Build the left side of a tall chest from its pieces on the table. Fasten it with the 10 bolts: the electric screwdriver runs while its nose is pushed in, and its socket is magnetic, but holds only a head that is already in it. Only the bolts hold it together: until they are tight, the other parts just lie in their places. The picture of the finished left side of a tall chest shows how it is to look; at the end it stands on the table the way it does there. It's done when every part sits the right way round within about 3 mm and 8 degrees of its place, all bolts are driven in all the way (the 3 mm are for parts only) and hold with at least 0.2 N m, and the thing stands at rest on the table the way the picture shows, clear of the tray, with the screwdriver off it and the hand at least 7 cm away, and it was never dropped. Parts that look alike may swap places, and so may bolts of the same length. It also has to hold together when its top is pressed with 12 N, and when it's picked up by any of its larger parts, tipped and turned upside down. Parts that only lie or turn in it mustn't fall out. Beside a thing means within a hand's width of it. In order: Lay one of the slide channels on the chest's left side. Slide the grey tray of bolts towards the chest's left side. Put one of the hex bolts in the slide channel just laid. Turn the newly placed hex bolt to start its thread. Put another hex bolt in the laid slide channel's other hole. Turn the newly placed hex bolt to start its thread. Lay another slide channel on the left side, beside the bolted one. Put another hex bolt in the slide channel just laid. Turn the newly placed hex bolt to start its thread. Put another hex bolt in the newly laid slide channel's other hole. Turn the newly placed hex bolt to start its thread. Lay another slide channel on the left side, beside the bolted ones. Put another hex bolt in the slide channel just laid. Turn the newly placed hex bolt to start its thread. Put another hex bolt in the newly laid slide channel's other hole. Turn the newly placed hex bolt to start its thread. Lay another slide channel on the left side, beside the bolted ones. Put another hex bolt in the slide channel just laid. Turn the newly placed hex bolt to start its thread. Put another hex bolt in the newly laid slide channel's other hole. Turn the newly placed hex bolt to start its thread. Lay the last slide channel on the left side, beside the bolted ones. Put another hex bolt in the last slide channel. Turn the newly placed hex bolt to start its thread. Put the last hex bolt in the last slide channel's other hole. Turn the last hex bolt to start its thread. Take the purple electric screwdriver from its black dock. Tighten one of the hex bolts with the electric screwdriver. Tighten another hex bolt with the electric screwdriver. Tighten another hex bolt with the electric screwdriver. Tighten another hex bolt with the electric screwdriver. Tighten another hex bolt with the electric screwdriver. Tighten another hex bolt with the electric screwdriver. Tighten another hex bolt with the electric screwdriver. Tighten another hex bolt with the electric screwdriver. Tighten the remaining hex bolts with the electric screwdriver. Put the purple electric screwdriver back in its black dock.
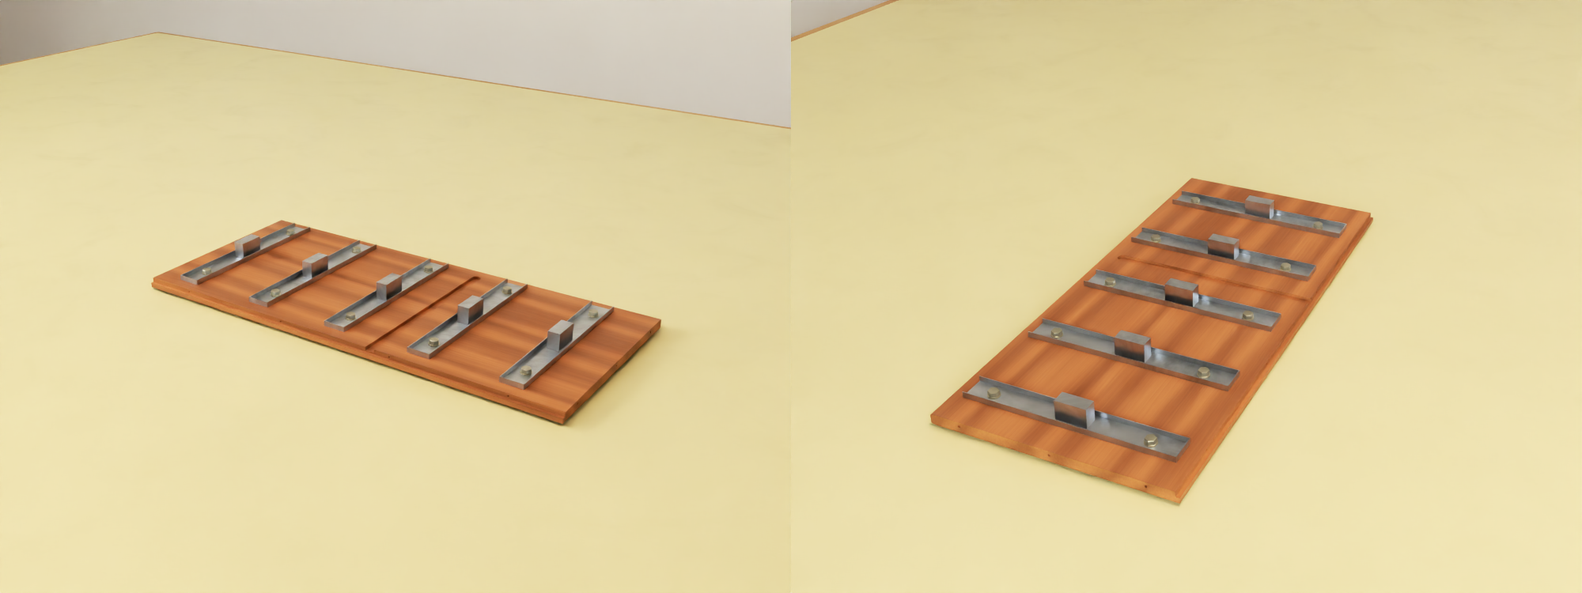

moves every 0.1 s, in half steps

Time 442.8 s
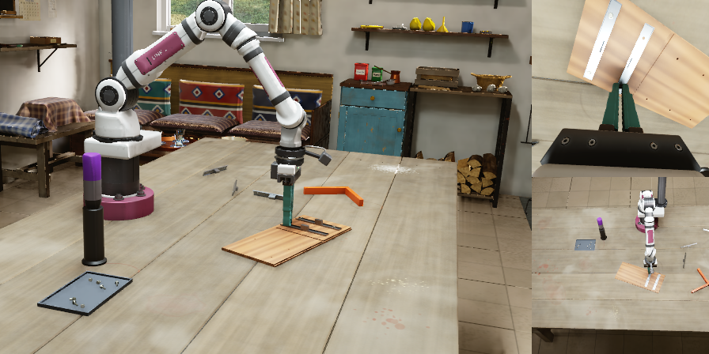C514 R516616599501600500475500403004

hold
hold
hold
hold
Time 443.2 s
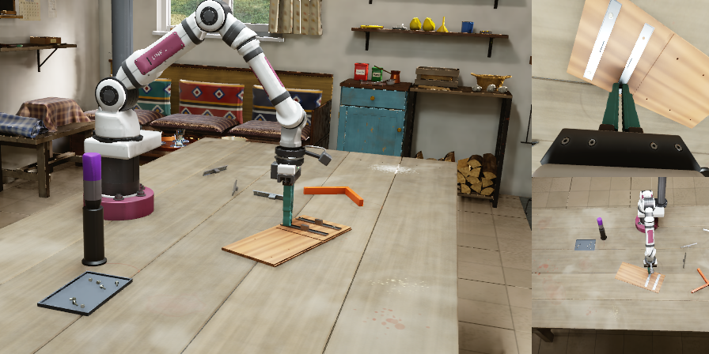C514 R516616599501600500475500403004

hold
hold
hold
hold
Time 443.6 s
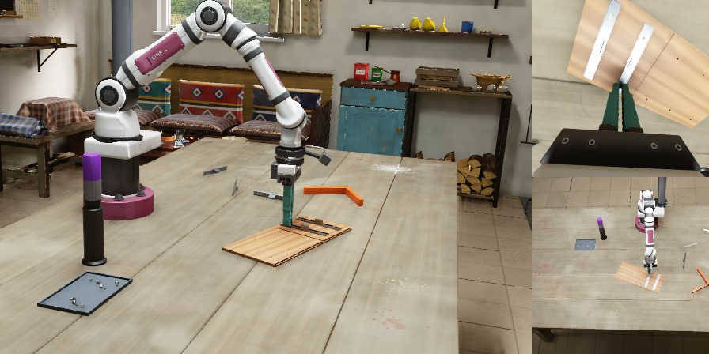C514 R516616599501600500475500403004

hold
hold
hold
hold
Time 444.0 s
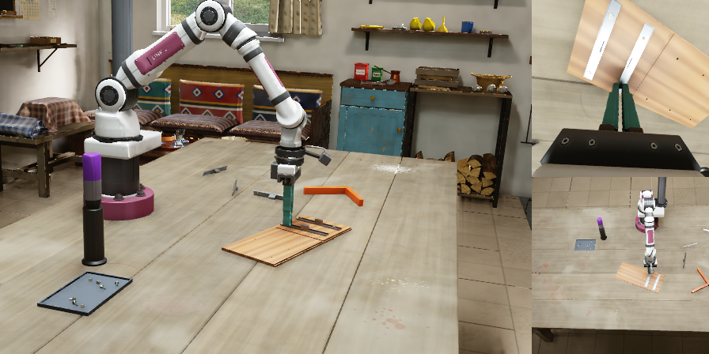C514 R516616599501600500475500403004

hold
hold
hold
hold
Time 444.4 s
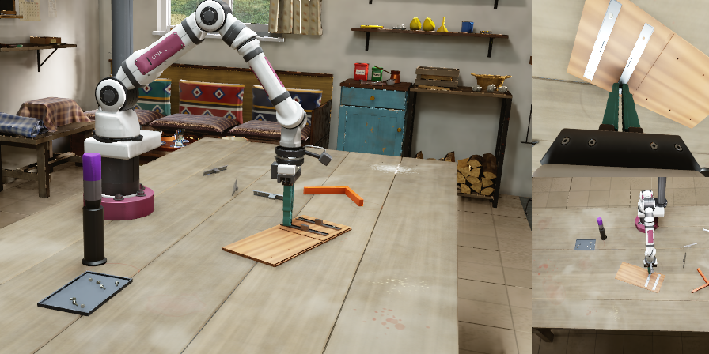C514 R516616599501600500475500403004

hold
hold
hold
hold
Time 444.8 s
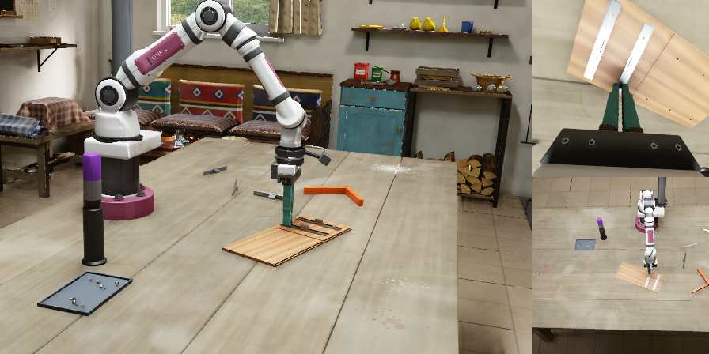C514 R516616599501600500475500403004

hold
hold
hold
hold
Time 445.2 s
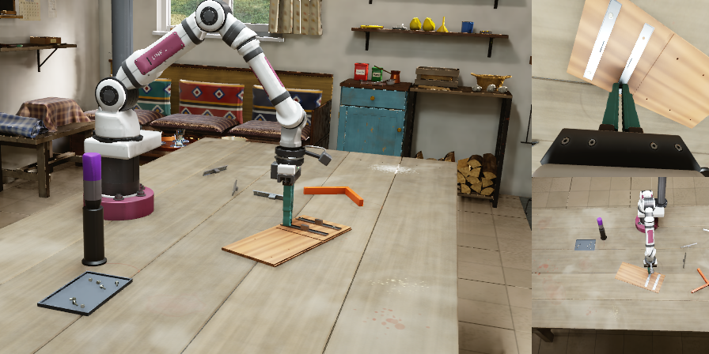C514 R516616599501600500475500403004

hold
hold
hold
hold
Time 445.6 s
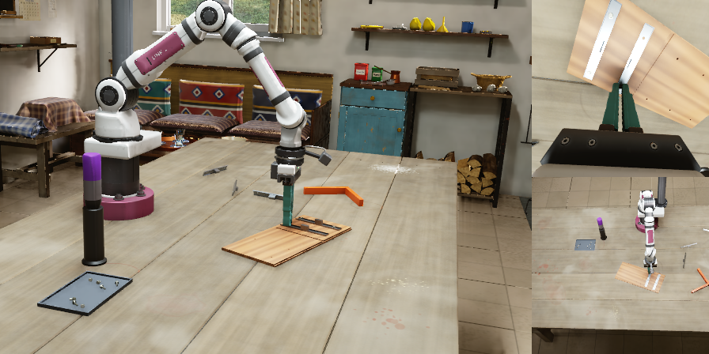C514 R516616599501600500475500403004

hold
hold
hold
hold
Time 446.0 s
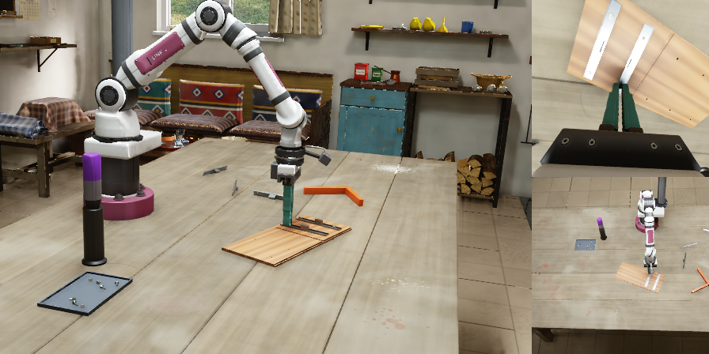C514 R516616599501600500475500403004

hold
hold
hold
hold
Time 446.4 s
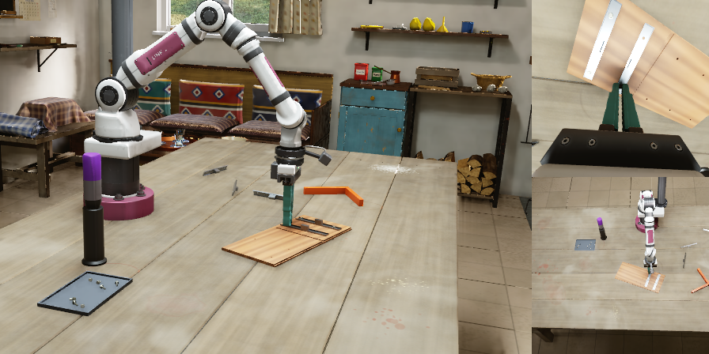C514 R516616599501600500475500403004

hold
hold
hold
hold
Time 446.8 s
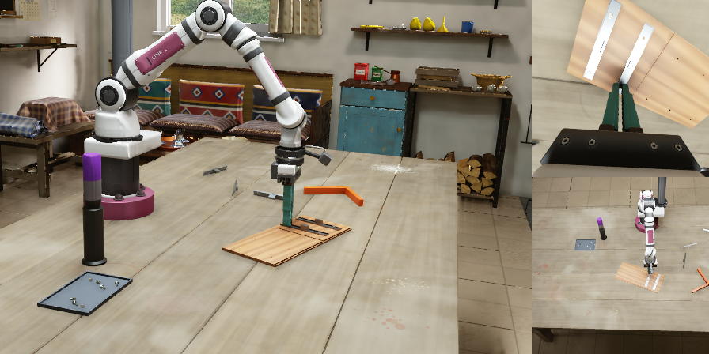C514 R516616599501600500475500403004

hold
hold
hold
hold
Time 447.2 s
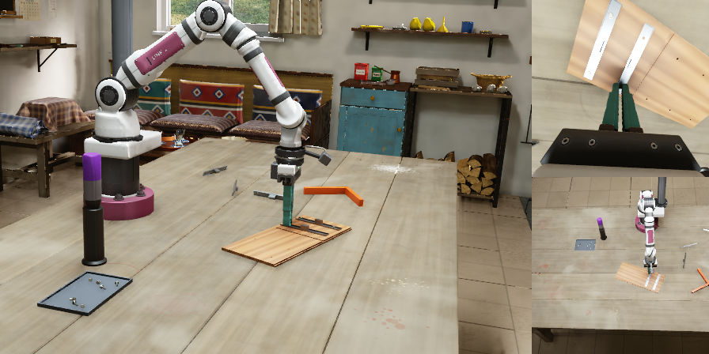C514 R516616599501600500475500403004

hold
hold
hold
hold
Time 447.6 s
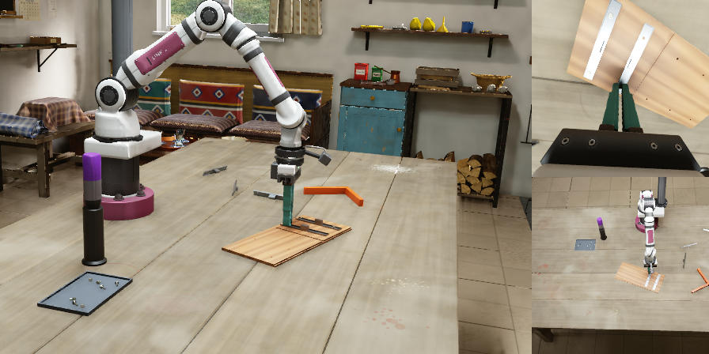C514 R516616599501600500475500403004

hold
hold
hold
hold
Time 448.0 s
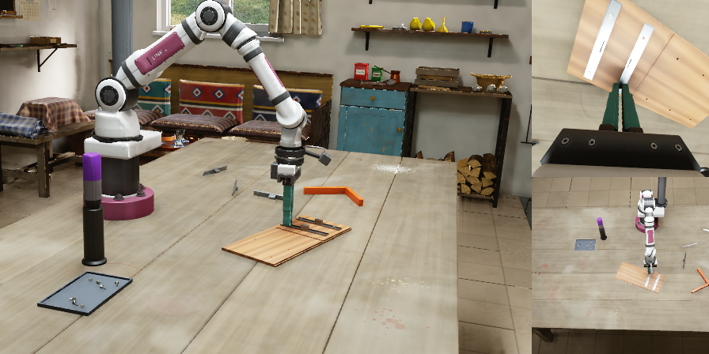C514 R516616599501600500475500403004

hold
hold
hold
hold
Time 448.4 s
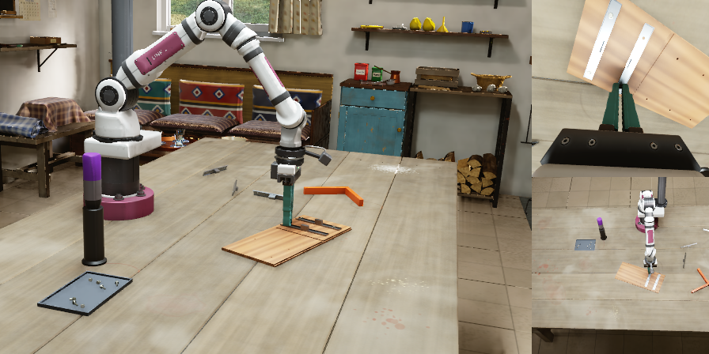C514 R516616599501600500475500403004

hold
hold
hold
hold
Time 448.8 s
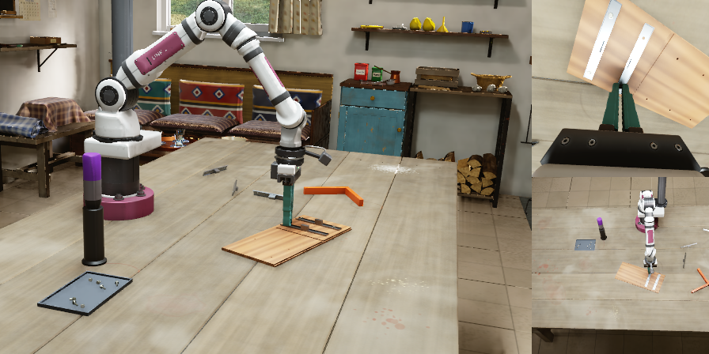C514 R516616599501600500475500403004

hold
hold
hold
hold
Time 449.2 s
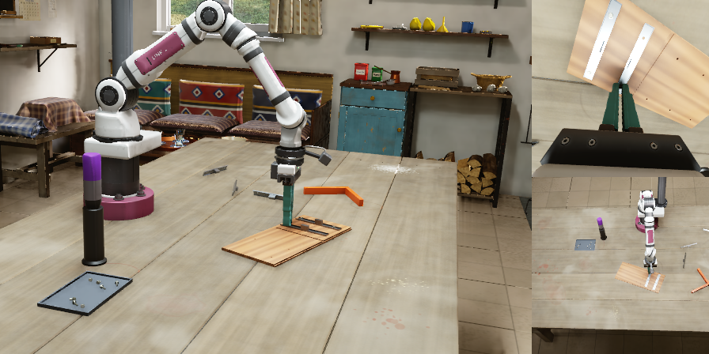C514 R516616599501600500475500403004

hold
hold
hold
hold
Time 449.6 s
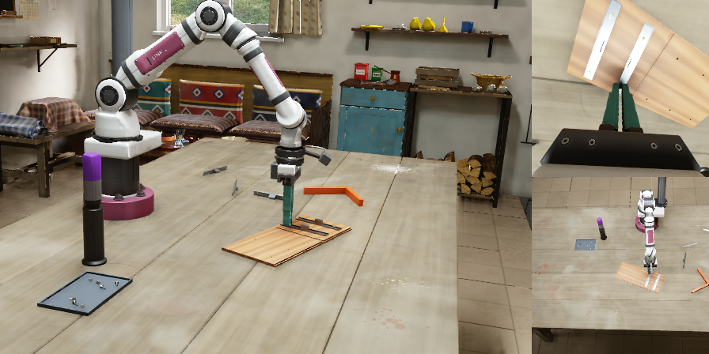C514 R516616599501600500475500403004

hold
hold
hold
hold
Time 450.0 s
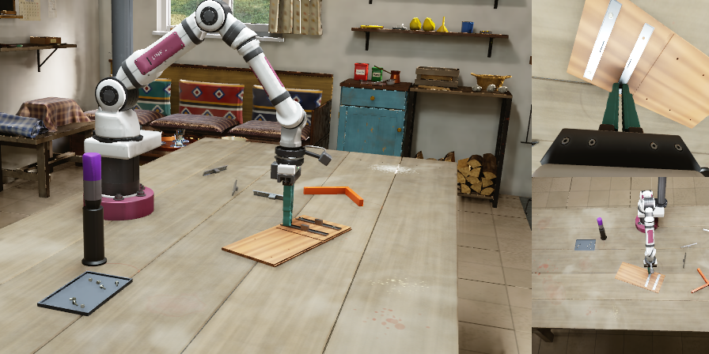C514 R516616599501600500475500403004

hold
hold
hold
hold
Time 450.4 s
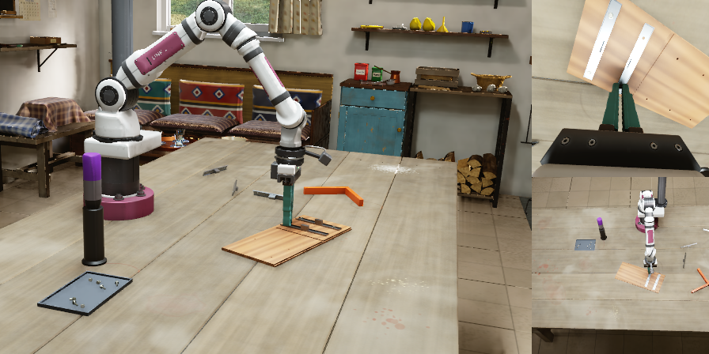C514 R516616599501600500475500403004

hold
hold
hold
hold
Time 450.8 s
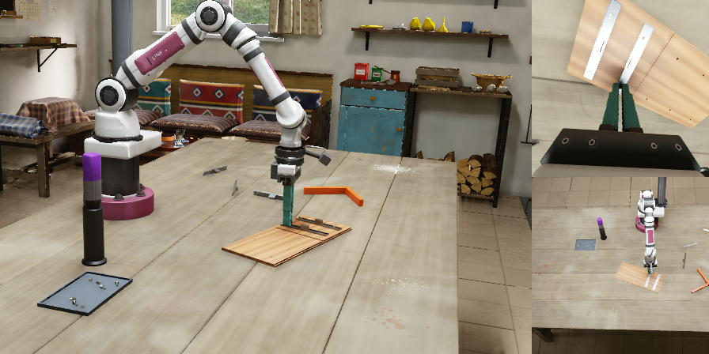C514 R516616599501600500475500403004

hold
hold
hold
hold
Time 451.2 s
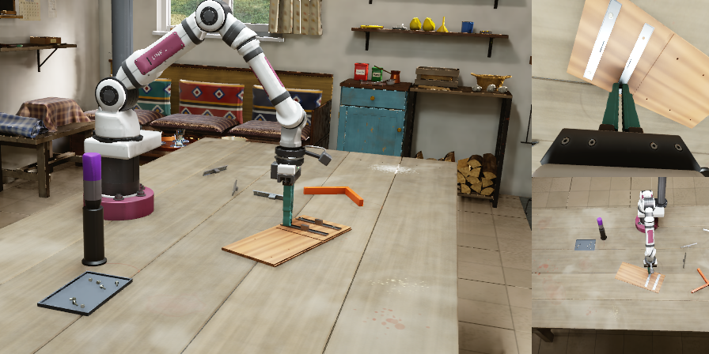C514 R516616599501600500475500403004

hold
hold
hold
hold
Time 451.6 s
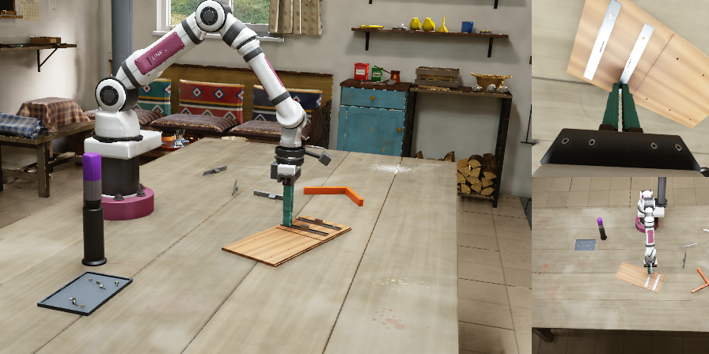C514 R516616599501600500475500403004

hold
hold
hold
R500500500
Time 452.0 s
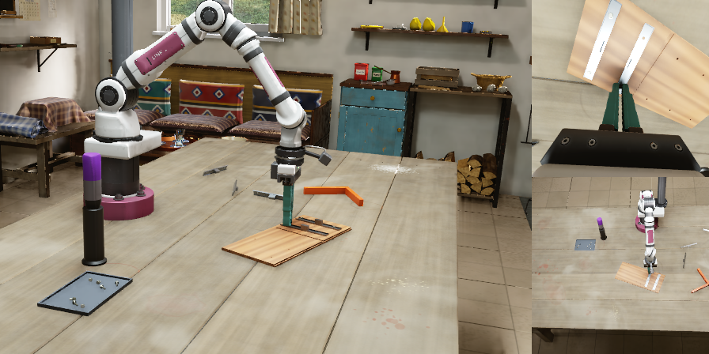C514 R516616599501600500475500403004

R500502500
hold
R500502500500500500518
hold
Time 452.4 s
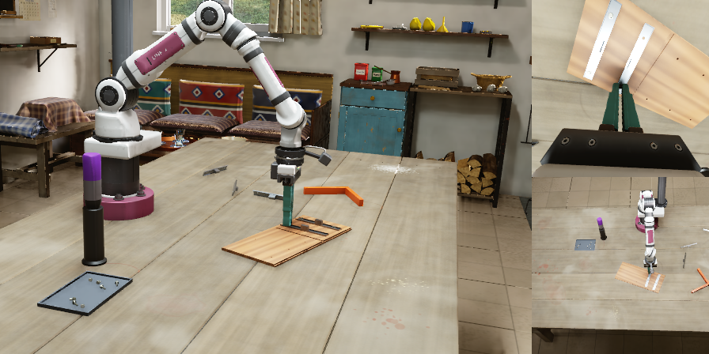C514 R516616599501600500475500403004

hold
hold
hold
hold
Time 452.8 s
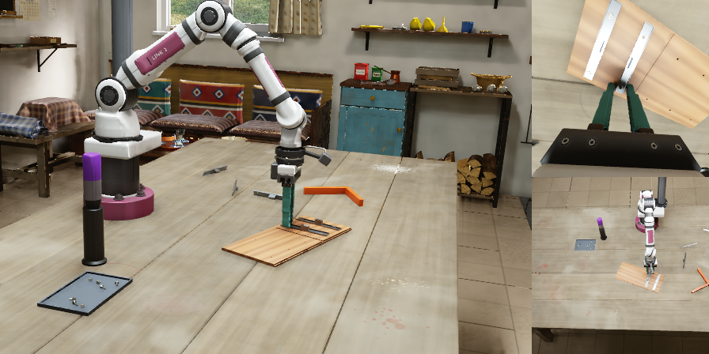C514 R516616599501600500475500403022

R497500499
R493490490500496500500
R489476479500492500500
R477472458500482500500
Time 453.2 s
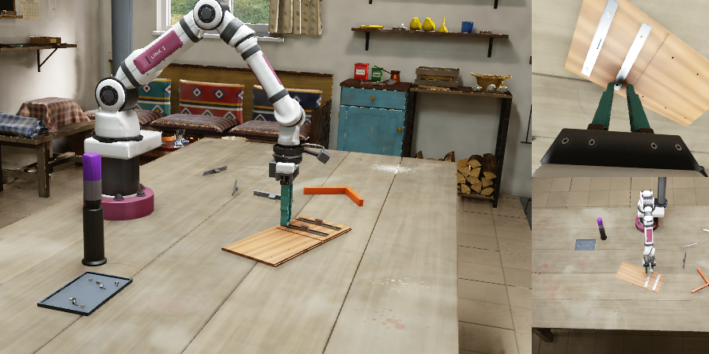C514 R514613597501600500478500403022

R463480436500472500500
R456486422499464498500
R453490416499456498500
R449492413499450498500
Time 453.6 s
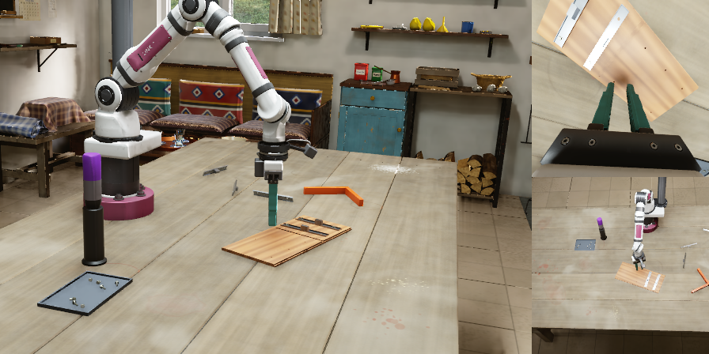C514 R505610581503600501504500400022

R449494412497446499500
R449494413497442499500
R450494415497438499500
R453492416495438498500
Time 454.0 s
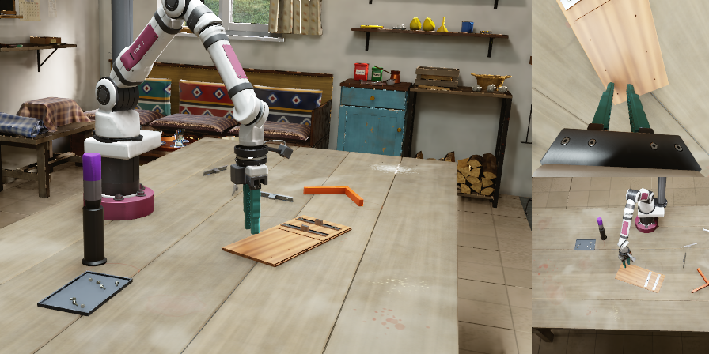C514 R494608562505600502546499411022

R451490417494436496500
R450490420494436496500
R450494422495436498500
R450496424493434499500
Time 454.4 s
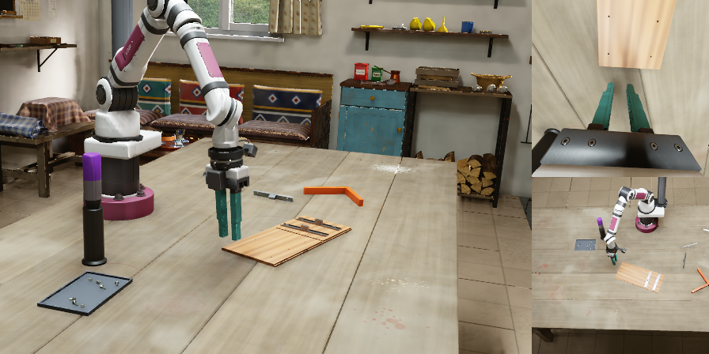C514 R483606544507600501582495443022

R452496423490432498500
R451496422490432498500
R449496421490434498500
R446496420490434498500
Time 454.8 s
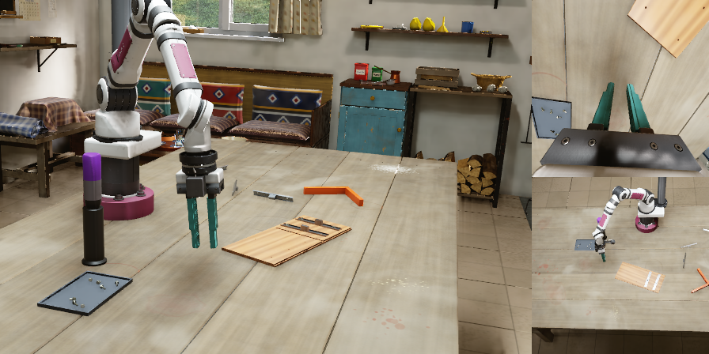C514 R472605527510600499599490491022

R443496419490432498500
R440496421488434499500
R439498423487436502500
R433500429487438502500
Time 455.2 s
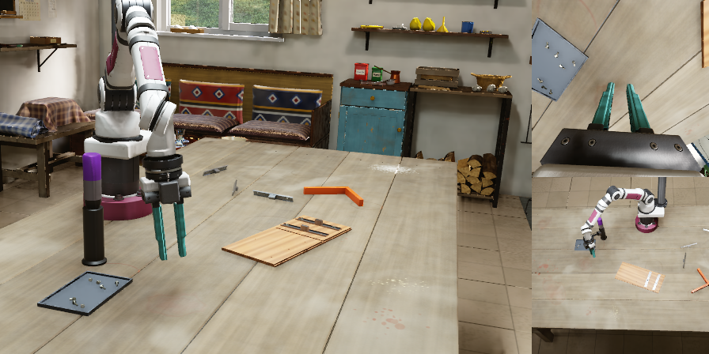C514 R459604510512599498591490540022

R423504436489442501500
R414512454489446501500
R410518476487450502500
R417522504490458503500
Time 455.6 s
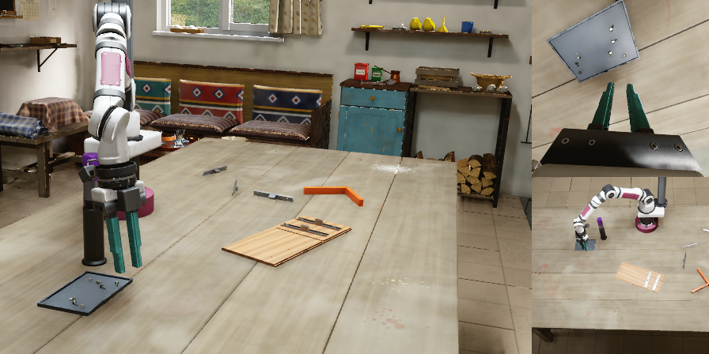C514 R441607501513599495567495574022

R433524527493464504500
R454530532495472503500
R471534523495480503500
R486526512
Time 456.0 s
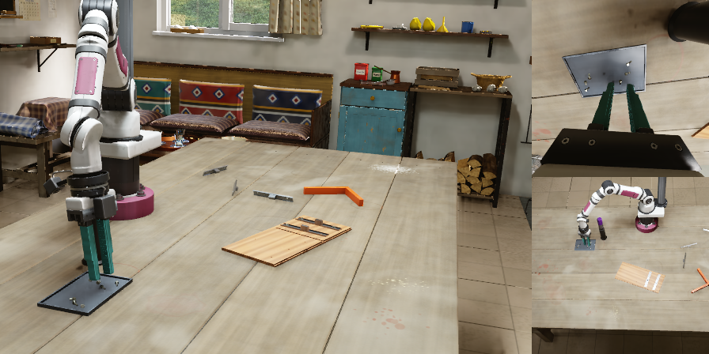C514 R431613506513599493549500587022

R496510504
hold
R500500500500498500500
R500500500
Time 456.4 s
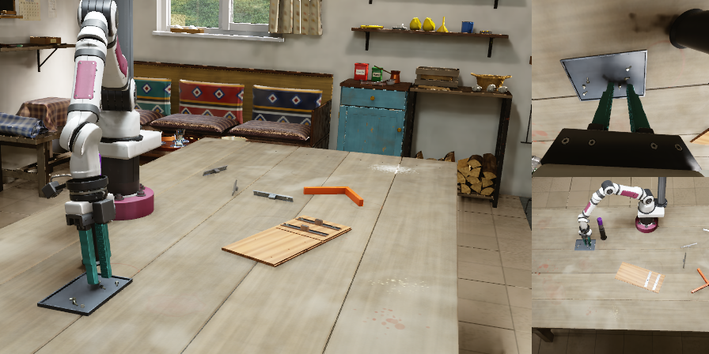C514 R430614507513599493548500588022

hold
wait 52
R500500500500500500487
R501502497
R500506496
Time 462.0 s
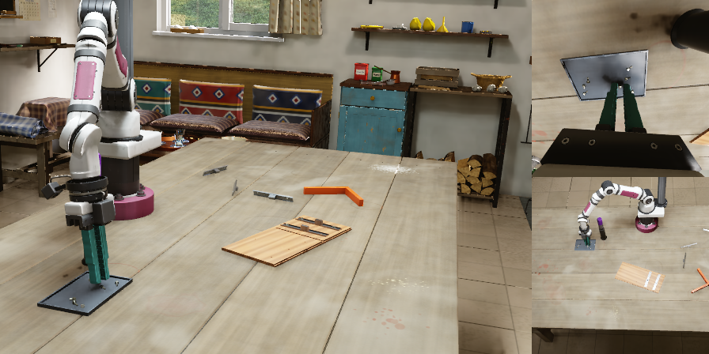C514 R430615506513599493548500588009

R500508496
R501506497
R501508497
R502510499
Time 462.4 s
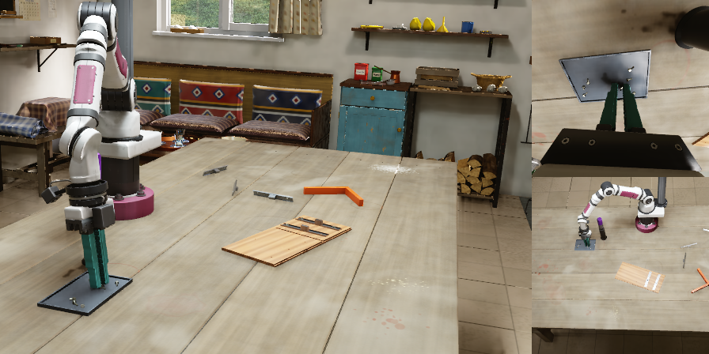C514 R430617506513599493548500588009

R502508499
R500506500
R500506500
R500506500
R500500500
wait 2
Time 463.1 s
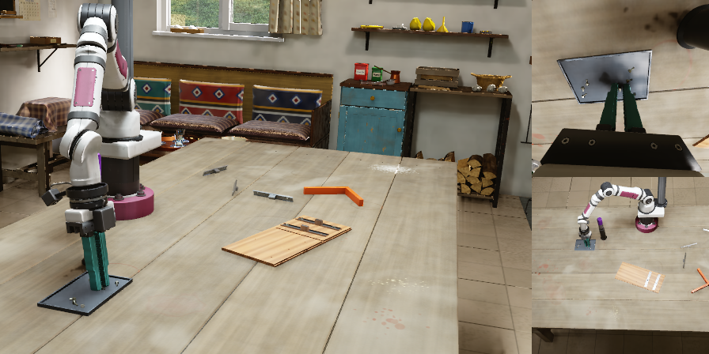C514 R430618506513599493548500588009

hold
hold
hold
R500500500500500500491
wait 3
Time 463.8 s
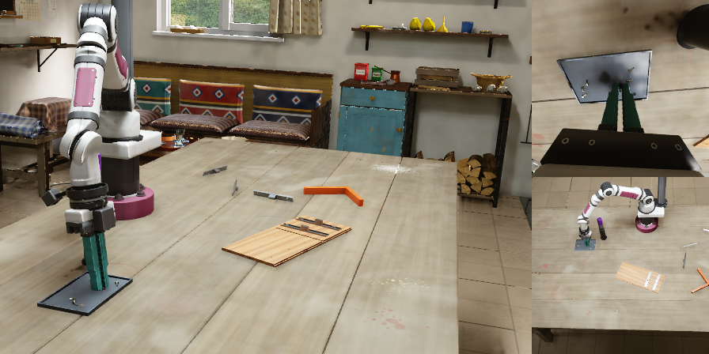C514 R430618506513599493548500588006

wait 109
R498494501502504499500
R496478497504514494500
R490468494506528486500
R483474488513548478500
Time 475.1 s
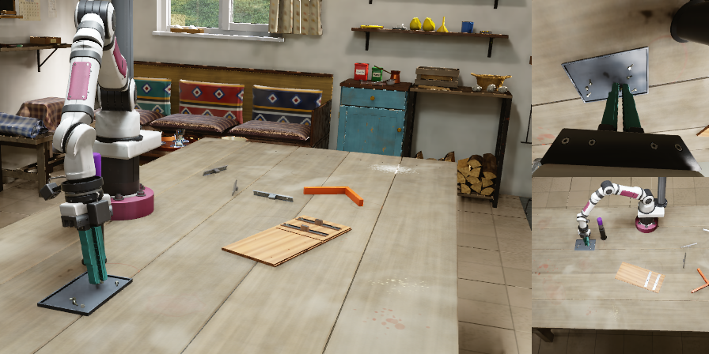C514 R429613505517598494557495582006

R479482486520564469500
R478486484525570465500
R478488484529572465500
R478490484535572467500
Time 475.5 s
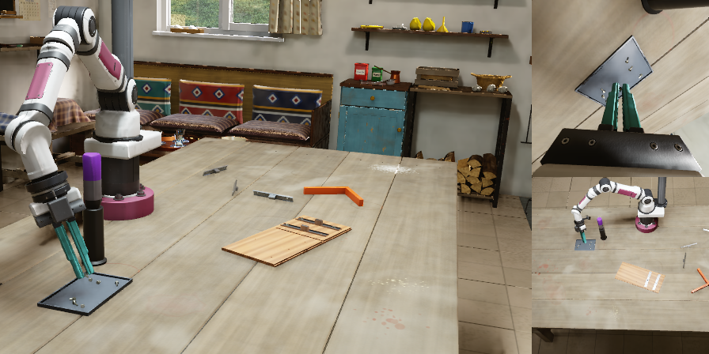C514 R424610502539592497585465540006

R480492483539570467500
R481494485544566467500
R487496488546564468500
R504500498552562469500
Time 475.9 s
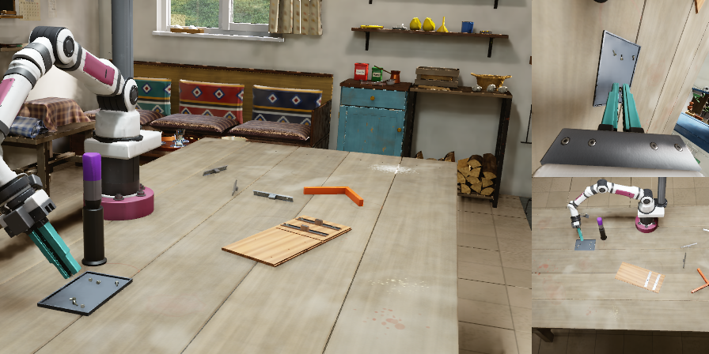C514 R420609499560580500578441480006

R518504504554560470500
R522508509557556471500
R523508511561552469500
R522508513565548469500
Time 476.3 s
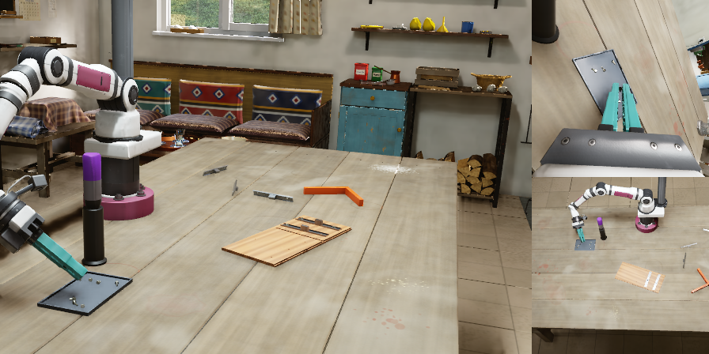C514 R425610501577563503544449426006

R522510513566544471500
R524510512562538476500
R523510511554530479500
R520512508546522484500
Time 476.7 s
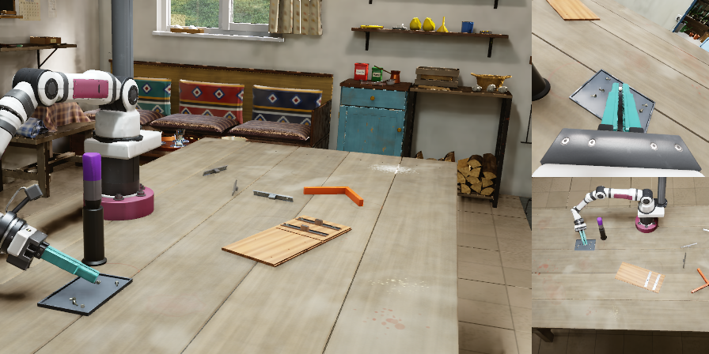C514 R430612504589546504512485402006

R513512509534514487500
R506506504
R503502501504502498500
R500500500
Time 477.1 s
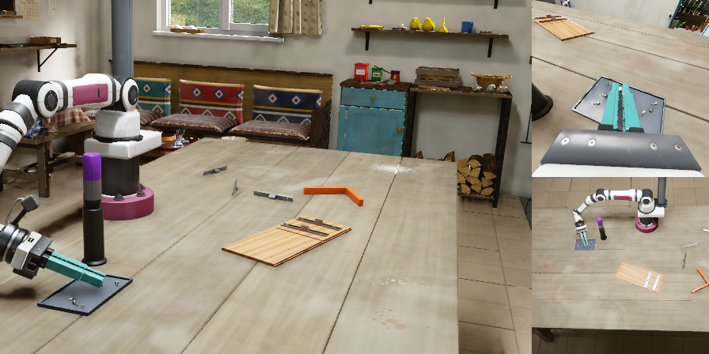C514 R432614505592539505505500400006

hold
hold
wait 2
R501502502
R503504501
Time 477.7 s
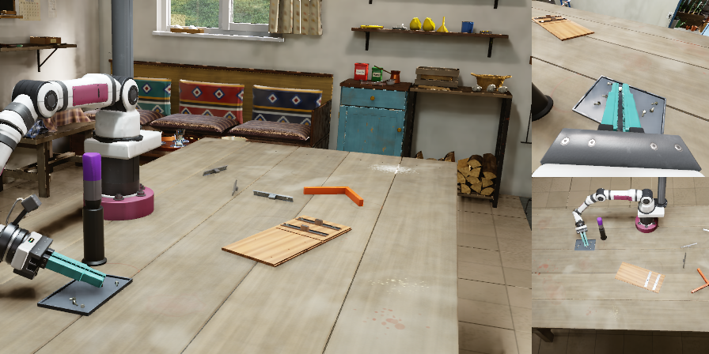C514 R432614505592539505505500400006

R502504499
R499504498
R499504498
R500506500
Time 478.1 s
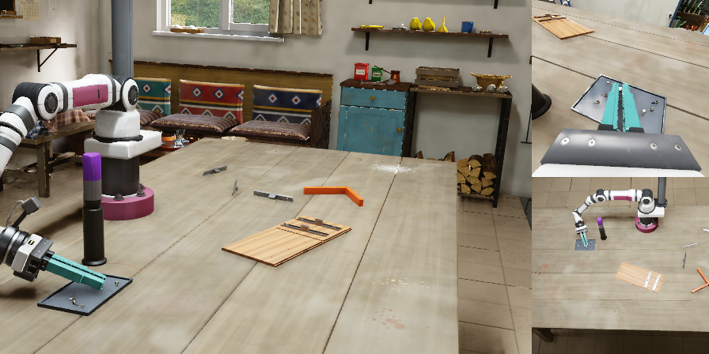C514 R432615505592539505505500400006

R500506500
R500504500
R500504500
R500504500
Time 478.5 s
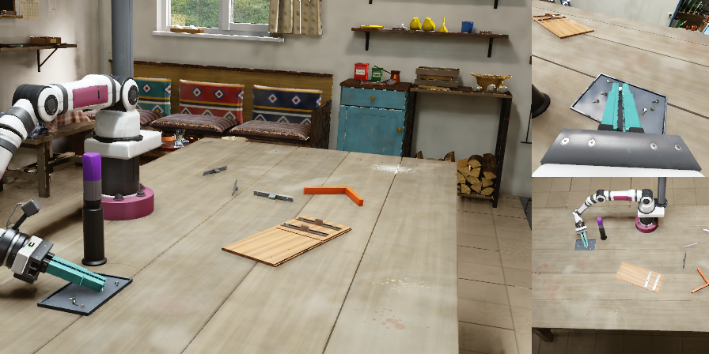C514 R432616505592539505505500400006

R500500500
hold
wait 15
R500500500500500500520
hold
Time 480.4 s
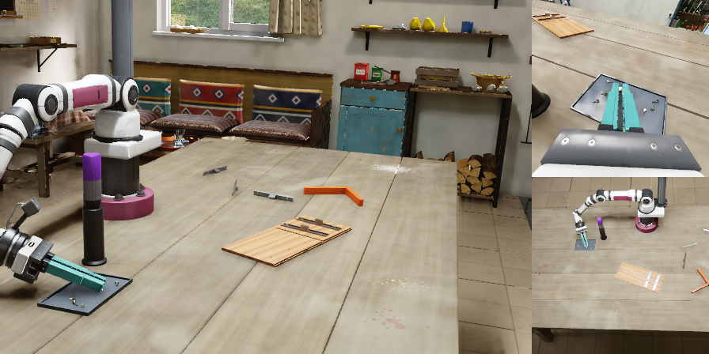C514 R432616505592539505505500400006

hold
hold
hold
hold
